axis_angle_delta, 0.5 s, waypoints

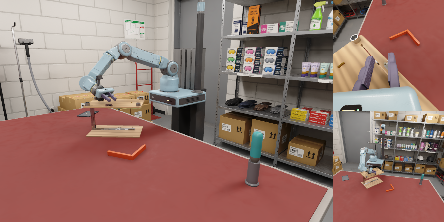R 681 195 214, -15 92 -35, 99 17 2, 30. Base. Camera 1219 1221 450, -66 -71 -26, -73 68 1

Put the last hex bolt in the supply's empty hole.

position: 0.4 0.0 0.5
base: 0.0 0.0 0.0
